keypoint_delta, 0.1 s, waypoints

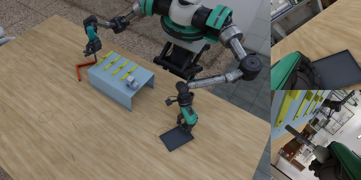R -250 752 829, -46 8 -89, 89 11 -45, 0, tips 15 53 119, 23 43 123, 5 35 117, -9 39 71, -22 37 69. L 227 984 532, -20 98 -10, -62 -4 78, 0, tips 18 -38 106, 19 -51 108, 7 -44 67, -10 -41 60, -21 -41 54. Base. Camera 1013, -1 78 62, 100 1 0

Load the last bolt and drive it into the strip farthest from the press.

R500499501500502500500502500t512521487i492481488m499496497r500501494l500502490 L441457499468482568463495557t500496498i501503499m500500499r500500500l500500500 B500500500
